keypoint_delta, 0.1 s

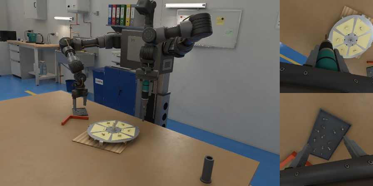R -389 543 1529, 0 100 0, 52 0 86, 86. L 52 306 1129, 0 100 0, -97 0 23, 36. Base. Camera 1353, 2 26 96, 100 -7 0

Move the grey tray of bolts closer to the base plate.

R499497504541500490460500509 L500499501535499491465499507
